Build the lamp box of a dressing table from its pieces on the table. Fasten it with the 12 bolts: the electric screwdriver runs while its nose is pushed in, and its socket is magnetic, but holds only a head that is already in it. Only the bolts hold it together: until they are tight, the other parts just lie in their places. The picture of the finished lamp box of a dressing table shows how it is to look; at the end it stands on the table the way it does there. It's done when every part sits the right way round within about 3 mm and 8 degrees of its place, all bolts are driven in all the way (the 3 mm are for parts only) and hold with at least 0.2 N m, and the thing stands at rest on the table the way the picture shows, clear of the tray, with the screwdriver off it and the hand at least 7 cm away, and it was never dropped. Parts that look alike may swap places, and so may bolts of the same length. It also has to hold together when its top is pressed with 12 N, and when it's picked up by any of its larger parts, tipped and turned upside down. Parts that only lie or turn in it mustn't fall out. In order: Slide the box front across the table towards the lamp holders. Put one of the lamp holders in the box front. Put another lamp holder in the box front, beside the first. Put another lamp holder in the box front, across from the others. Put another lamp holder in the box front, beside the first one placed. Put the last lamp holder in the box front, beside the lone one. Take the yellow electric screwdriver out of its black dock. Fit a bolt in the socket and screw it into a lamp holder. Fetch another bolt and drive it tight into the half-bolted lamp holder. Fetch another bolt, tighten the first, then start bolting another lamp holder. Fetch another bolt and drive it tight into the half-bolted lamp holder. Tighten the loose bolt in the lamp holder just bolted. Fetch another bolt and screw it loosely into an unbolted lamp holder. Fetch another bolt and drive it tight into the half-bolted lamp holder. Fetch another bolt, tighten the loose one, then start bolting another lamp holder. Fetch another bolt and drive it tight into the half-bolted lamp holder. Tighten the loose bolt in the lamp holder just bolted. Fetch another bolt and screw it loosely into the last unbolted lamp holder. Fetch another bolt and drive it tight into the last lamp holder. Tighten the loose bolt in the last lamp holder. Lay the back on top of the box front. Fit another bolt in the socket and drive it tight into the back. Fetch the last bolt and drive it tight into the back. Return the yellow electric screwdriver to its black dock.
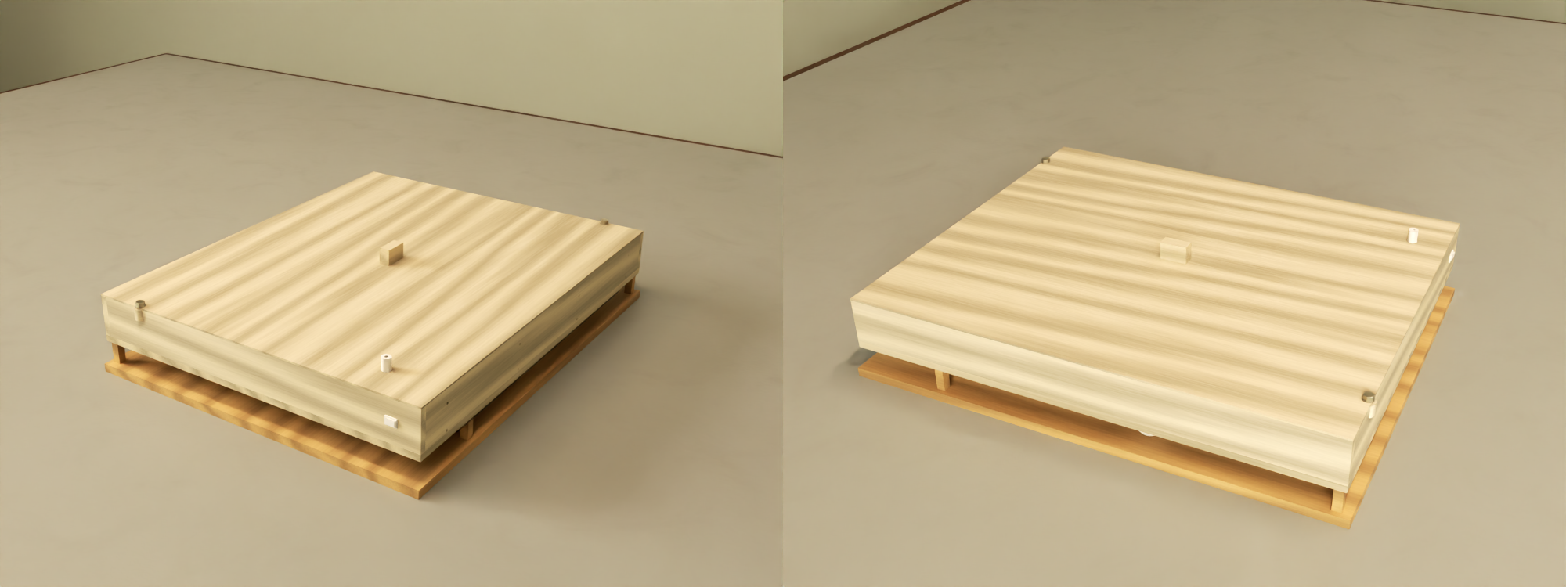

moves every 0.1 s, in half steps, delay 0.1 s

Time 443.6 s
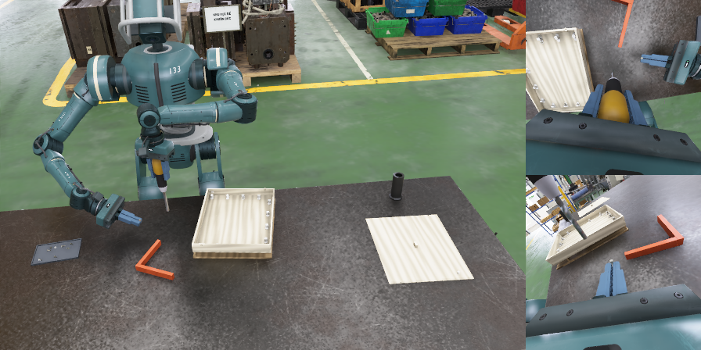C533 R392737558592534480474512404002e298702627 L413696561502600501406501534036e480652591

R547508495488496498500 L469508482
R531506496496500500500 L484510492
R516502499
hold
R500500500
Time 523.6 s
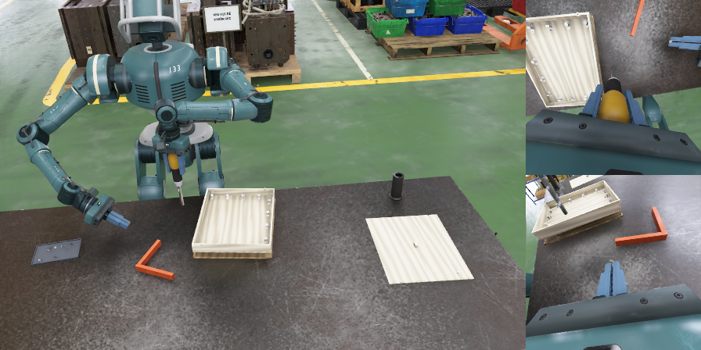C533 R383739557585549482479501402002e290686620 L424697569502600501406501535036e494654597

R581496508491500466500 L416500450
R573504502494500481500 L429504454
R555506499497500492500 L451508468
R535506498499500497500 L475510483
R519506498 L493508492
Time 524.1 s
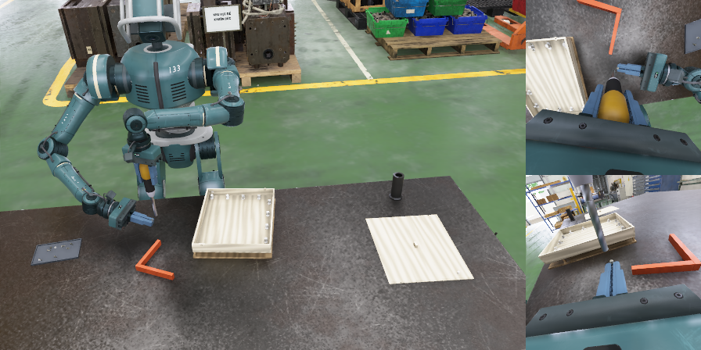C533 R401739558594528480479500402002e302702623 L405698558502600501406501535036e472653590

R507502499
hold
hold
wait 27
L499500502
L499504502
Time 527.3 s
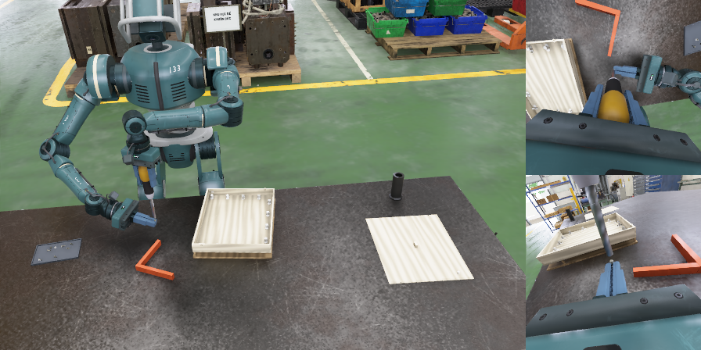C533 R403739558594528480479500402002e303703622 L405699557501600501406501535036e471654590

L497508501
L497508501
L500508500
L500508500
L500508500
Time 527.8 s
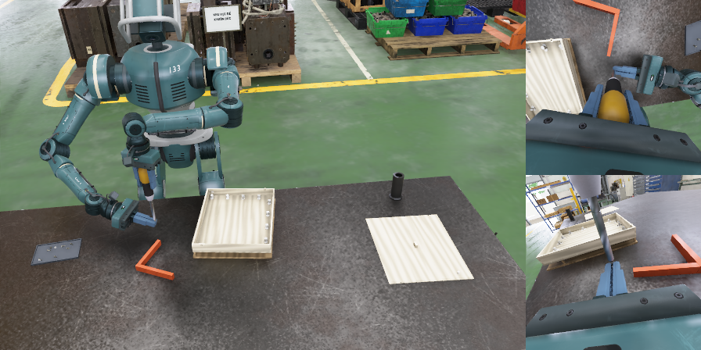C533 R403739558594528480479500402002e303703622 L404701557501600501406501535036e471655590

L500508500
L500510500
L502510501
L502506501
hold
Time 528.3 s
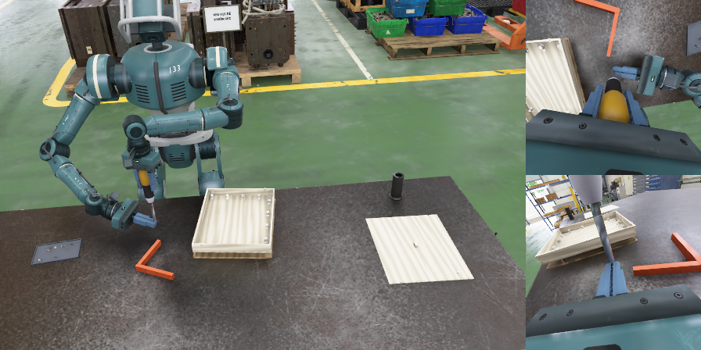C533 R403740558594529480479500402002e303703622 L404703557501600501406501535036e471656590

L500506500
L500508500
hold
hold
hold
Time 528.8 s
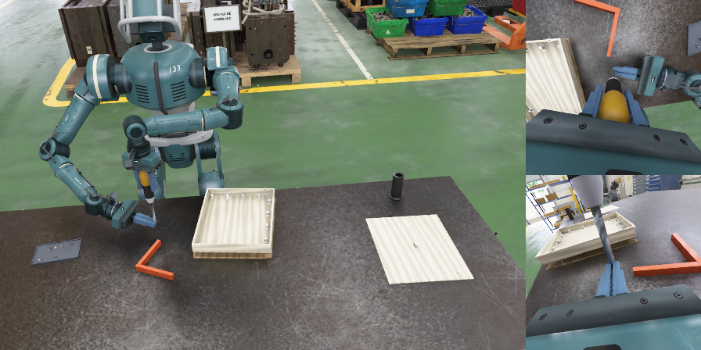C533 R403739558594529480479500402002e303703622 L404703557501600501406501535036e471656590

L500508500
hold
hold
hold
hold
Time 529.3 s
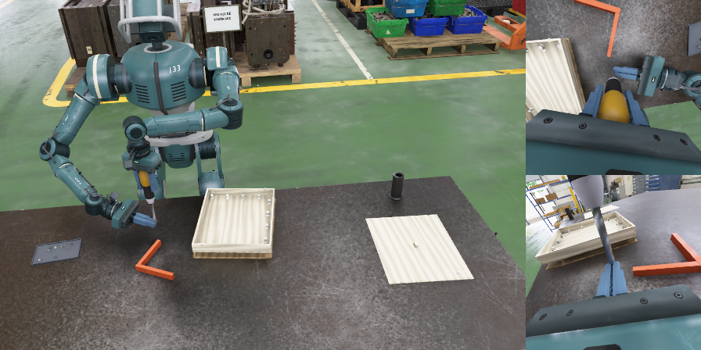C533 R403740558594529480479500402002e303703622 L404704557502600501406501534036e470656590

hold
Le504490500
hold
hold
hold
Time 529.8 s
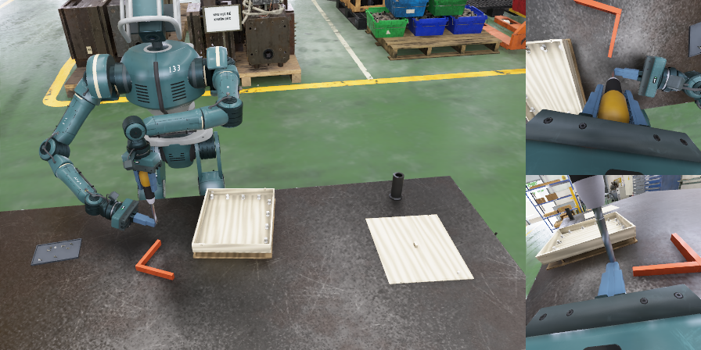C533 R403740558594529480479500402000e303702622 L405704557503600500406502534036e471654590

hold
L498504504
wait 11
L498500504
R500500500500500500500 L500498500500500500500
hold
hold
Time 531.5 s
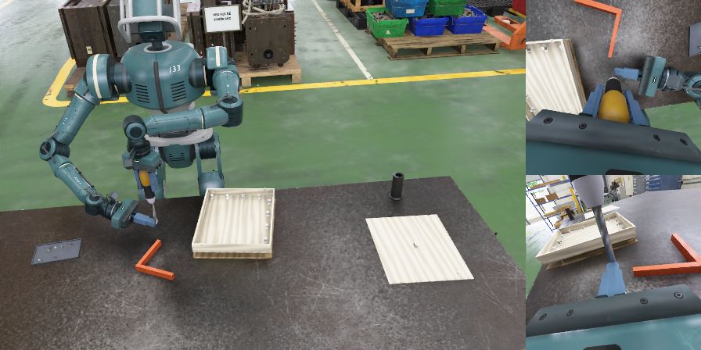C533 R403739558594529480479500402000e303702622 L405703557503600500406503534036e471654590

hold
hold
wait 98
R500498500500500500514
R500498500500500500510 L499494502
L499488502
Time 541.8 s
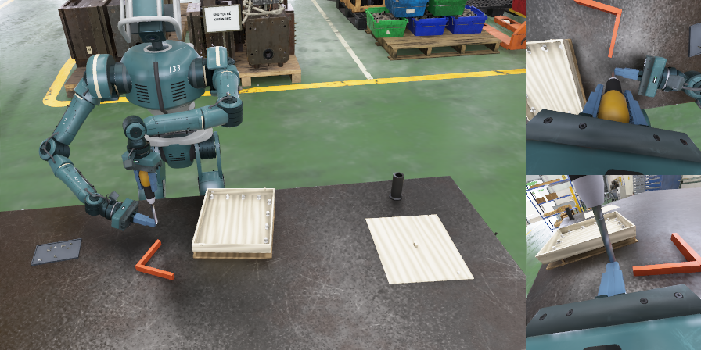C533 R403740558594529480479500402000e303702622 L405703557503600500406503534036e471654590

L500478500
L500470500
L500472500
L498480499
hold
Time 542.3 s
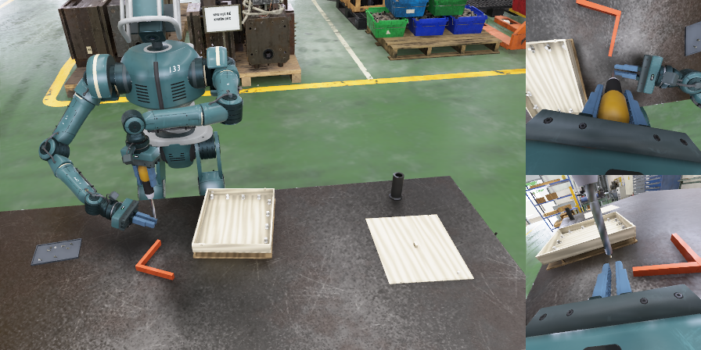C533 R403739558594529480479500402010e303702622 L405698557503600500406502534036e471651590

hold
hold
hold
hold
hold
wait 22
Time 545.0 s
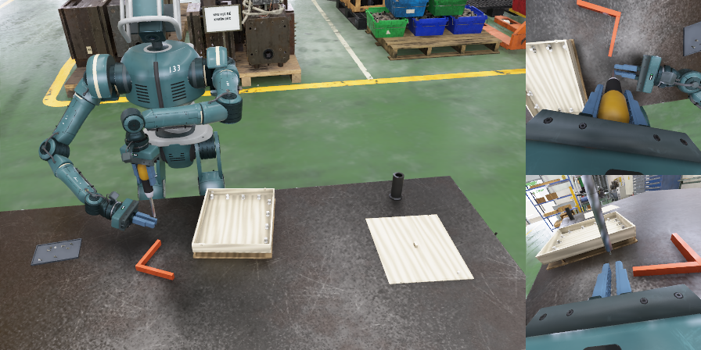C533 R403739558594529480479500402010e303702622 L405697557503600500406502534036e470651590

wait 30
R495498502 L504498505
R481496506 L518498514
R467492508508502502503 L539498525
R449490507525508504500 L562498537
R442492504544514507495 L581498549
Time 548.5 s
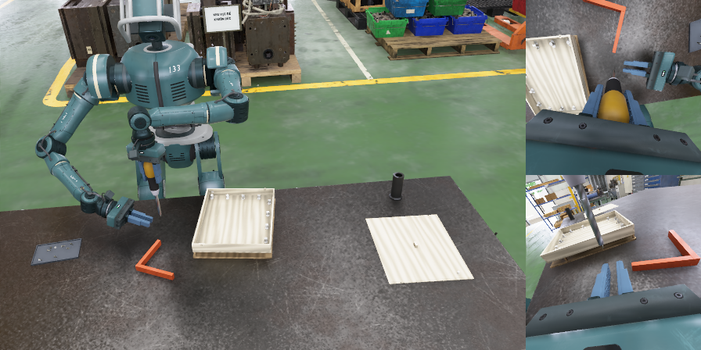C533 R397738559593531480478504403013e300700623 L410697561502600499406502535036e475651590

R443502497563522508500 L590500556502500501500
R448510491575530512500 L592502557
R449512489580538515500 L592504557
R447510488580544515500 L590502556
R446508490579546514500 L590500553502500501500
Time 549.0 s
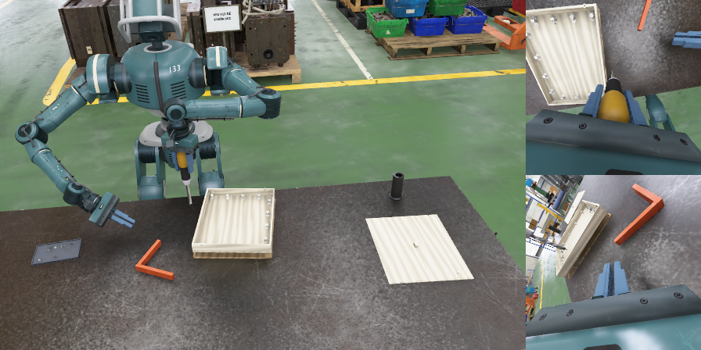C533 R383739557583553483451556433006e290684618 L435698576502600500406502534036e501653600

R448506491576550515500 L590500553
R448506491572556517500 L589500555
R448508491570560518500e501436471 L589502558
R449508489565564518500 L589502558
R449508489561566518500 L589500555502500501500
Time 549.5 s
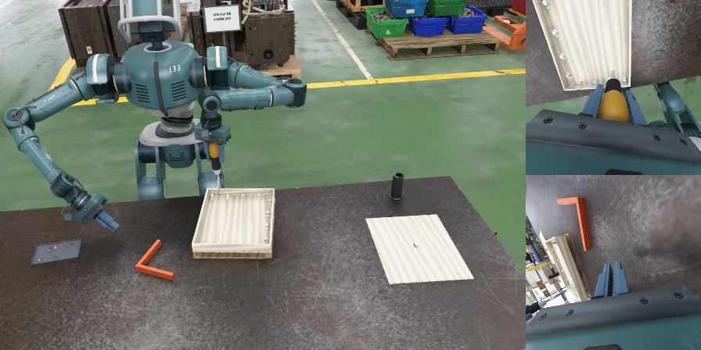C533 R369741554566574488427567510006e288666610 L459699591501600500406501534036e523654621

R447508493557570521500 L582502551
R446506492554572521500 L567508544
R446504490550576521500 L546522528
R446504490544578523500 L524526515
R448504491539580525500e513476484 L508520506
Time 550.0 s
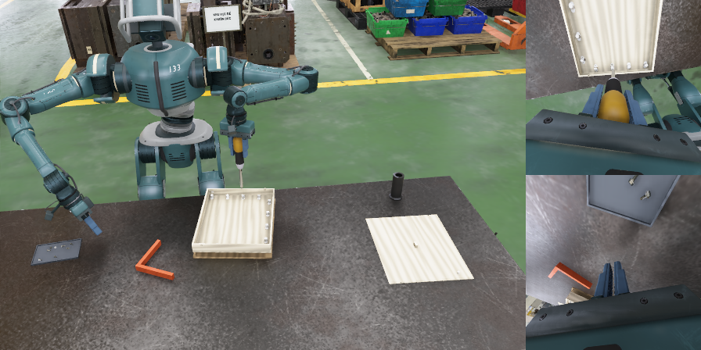C533 R354743552543590492450531581006e290654605 L476702602500600501406500534036e536652646

R446504492535582525500 L502510501e500500500
R443506493529584526500e509496491
R443504493525584526500 Le500496500
R445506494520582526500e514492487
R454502492512572524500
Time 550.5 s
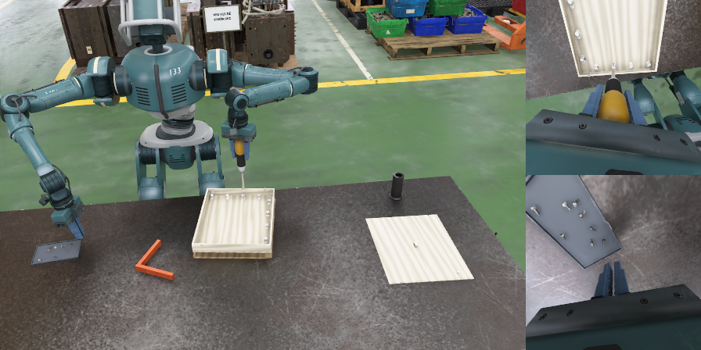C533 R339744549515599497520500598006e293650601 L477704602501600501406500534036e536654648

R468506497508554520500e508508493
R479500496503534511500 Le498500499
R492498498502516505500e500508500
Le498494499
R499504502e499508502
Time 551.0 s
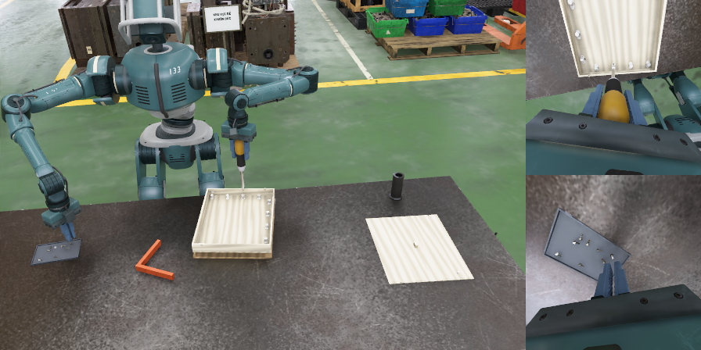C533 R333745548502600499553500585006e295650600 L477705603501600501406500534036e536653648

hold
hold
hold
hold
hold
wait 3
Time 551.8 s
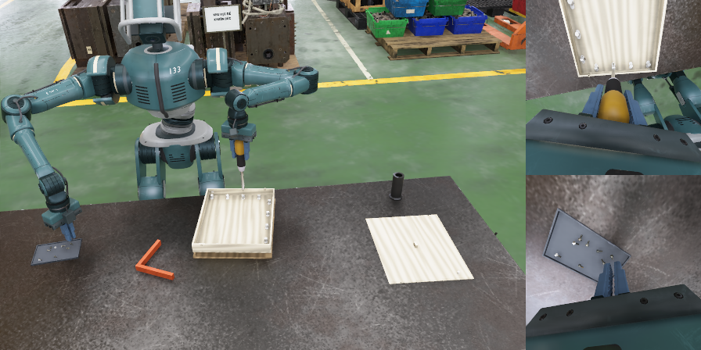C533 R332745548502600499553500585006e295651600 L477705602501600501406500534036e536654648

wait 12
L498500499
L497502501
L497506501
L498508499
L498508499
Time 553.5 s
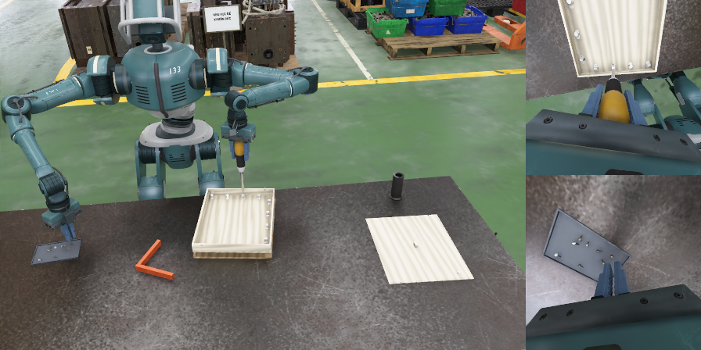C533 R332745548502600499553500585006e295651600 L476706602501600501406500534036e536654648

L499508502
L501508503
L502508501
L500508500
L499508502
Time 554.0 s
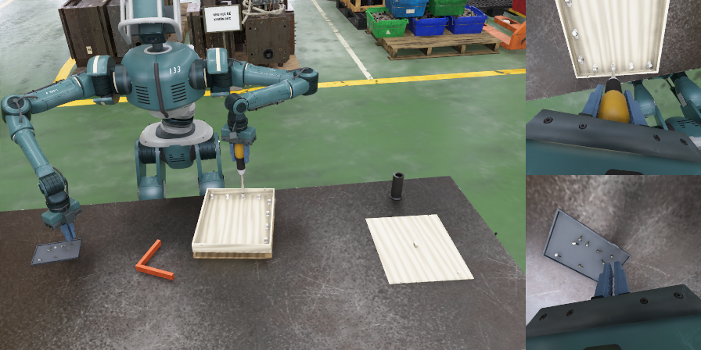C533 R332745548502600499553500585006e295651600 L476708603501600501406500534036e536655648

L497506501
L497504501
hold
L502500501
L503498499
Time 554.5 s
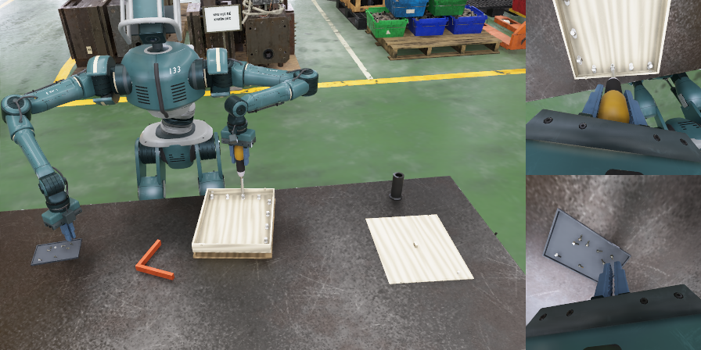C533 R332745548502600499553500585006e295650600 L476710603501600501406500534036e536655647

L504500500
L503500499
L500500500
hold
L497496501
